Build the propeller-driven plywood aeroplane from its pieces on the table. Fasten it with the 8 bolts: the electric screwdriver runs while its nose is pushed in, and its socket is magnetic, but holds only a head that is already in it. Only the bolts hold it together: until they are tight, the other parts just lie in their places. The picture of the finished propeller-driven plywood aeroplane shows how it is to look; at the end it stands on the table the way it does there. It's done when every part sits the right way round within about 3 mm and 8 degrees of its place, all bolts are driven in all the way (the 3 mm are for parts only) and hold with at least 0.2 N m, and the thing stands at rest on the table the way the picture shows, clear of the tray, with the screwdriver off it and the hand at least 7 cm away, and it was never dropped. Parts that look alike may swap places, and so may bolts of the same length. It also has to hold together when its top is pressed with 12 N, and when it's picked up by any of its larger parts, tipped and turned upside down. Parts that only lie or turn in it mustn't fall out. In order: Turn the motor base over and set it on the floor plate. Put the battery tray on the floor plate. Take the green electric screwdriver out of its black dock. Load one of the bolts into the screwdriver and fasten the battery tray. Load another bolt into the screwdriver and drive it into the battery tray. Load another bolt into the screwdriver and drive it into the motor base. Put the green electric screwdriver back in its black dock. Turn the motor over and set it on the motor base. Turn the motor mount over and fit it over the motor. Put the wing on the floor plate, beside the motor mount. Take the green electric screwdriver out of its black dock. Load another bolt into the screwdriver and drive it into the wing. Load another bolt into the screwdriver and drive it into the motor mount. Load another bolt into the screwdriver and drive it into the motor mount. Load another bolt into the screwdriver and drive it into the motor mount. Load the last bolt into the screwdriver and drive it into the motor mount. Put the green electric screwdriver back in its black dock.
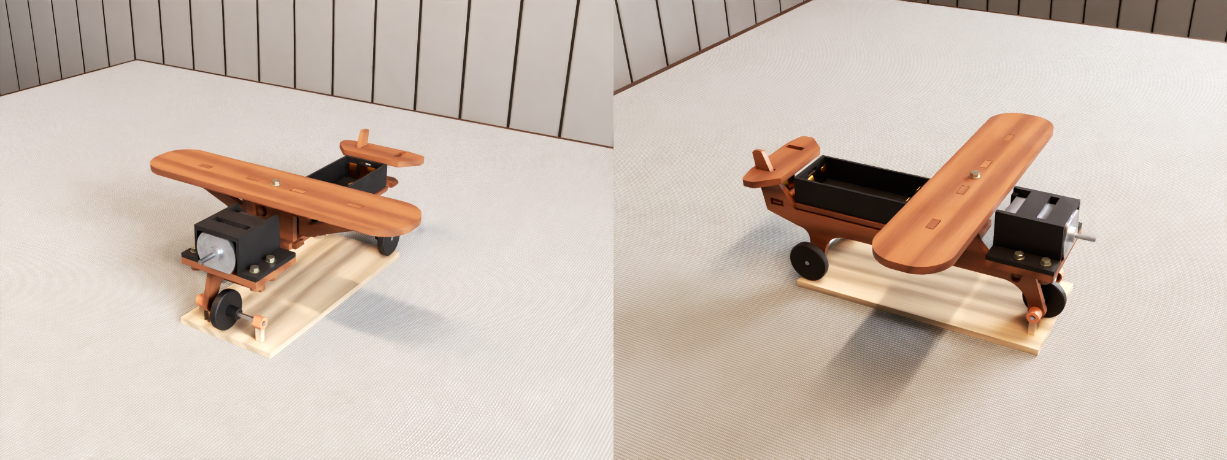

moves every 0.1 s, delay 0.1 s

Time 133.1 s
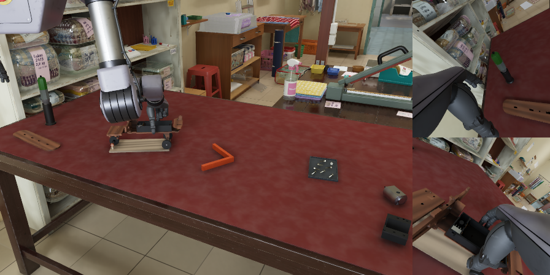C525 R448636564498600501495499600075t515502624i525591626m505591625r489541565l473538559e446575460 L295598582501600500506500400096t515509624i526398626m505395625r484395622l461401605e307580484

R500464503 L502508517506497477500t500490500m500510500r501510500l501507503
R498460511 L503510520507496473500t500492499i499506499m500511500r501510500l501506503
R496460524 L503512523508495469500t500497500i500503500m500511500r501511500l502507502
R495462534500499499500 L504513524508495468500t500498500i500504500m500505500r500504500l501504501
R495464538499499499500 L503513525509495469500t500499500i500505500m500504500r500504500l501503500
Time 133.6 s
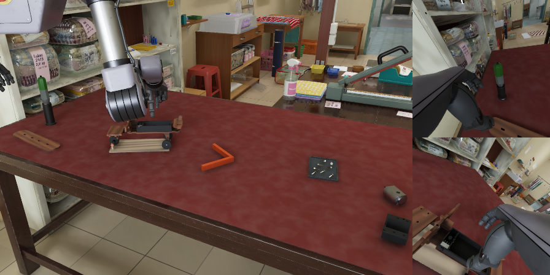C525 R448617571498600501495499600075t515502624i525591626m505592625r489540566l473538559e449577468 L298603593544589512514507401065t515492625i524411626m505413625r486413622l464414610e288575483

R495465538 L504514524509495469500l500500499
R495465537499500499500 L505514524508495469500t500498500i500501500l500499499
R496471530 L506514523508495469500t501489500i500504500m500503500l499498498
R497478523 L506515523508495469500t501500500i500501500m500500499l499497499
R499488513 L506516522508494469500t500503500m500499500l499497499
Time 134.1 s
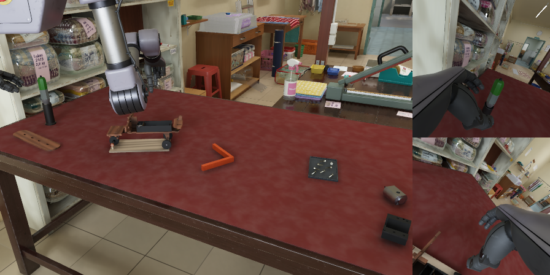C525 R445601587500600500495500600075t515502624i525591626m505592625r489540566l473538559e445580487 L302608604579556526525510404057t515488625i524416626m505416625r486415622l465417611e284573489

R499495506 L506515523508495470500l500499499
R500499501 L507513522507495472500
L509509521506496477500
L515507517504497484500
L521503515502498492500
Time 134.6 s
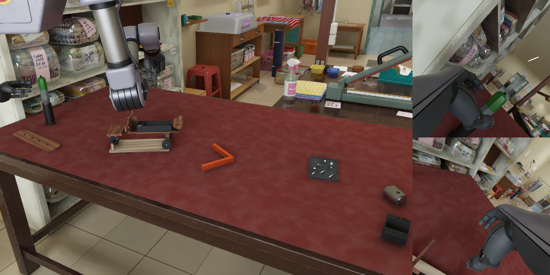C525 R445598591500600500495500600075t515502624i525591626m505592625r489540566l473538559e443580492 L307613617592505538537507407060t515491625i524416626m505415625r486415622l464416609e289568514

L522502511500499497500
L518501508500500499500
L514501505
L511500504
L508501502
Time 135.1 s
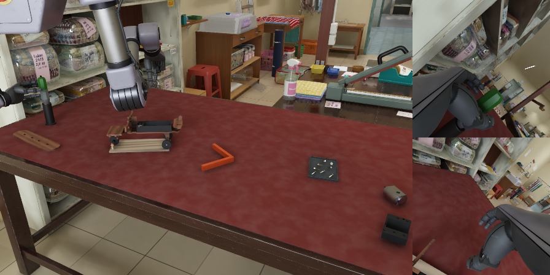C525 R445598591500600500495500600075t515502624i525591626m505592625r489540566l473538559e444580492 L316613622592500539539506408060t515491625i524416626m505415625r486415622l464416609e295568518

R500500500
hold
hold
hold
hold
hold
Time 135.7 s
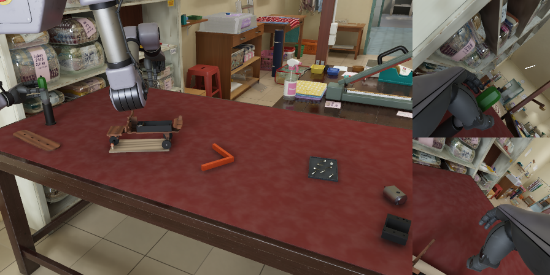C525 R445598591500600500495500600075t515502624i525591626m505592625r489540566l473538559e444580492 L317614622592500539539506408060t515491625i524416626m505415625r486415622l464416609e295568518

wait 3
Ll500501500
Lt500497500i500504500m500504500r500504500l501505500
Lt500495500i500505500m500505500r500505500l501506500
Li500505500m500505500r500505500l501506500
Lt500496500i500505500m500505500r500505500l501506500
Lt500496500i500505500m500505500r500505500l501506500
Lt500496500i500505500m500505500r500505500l501506500
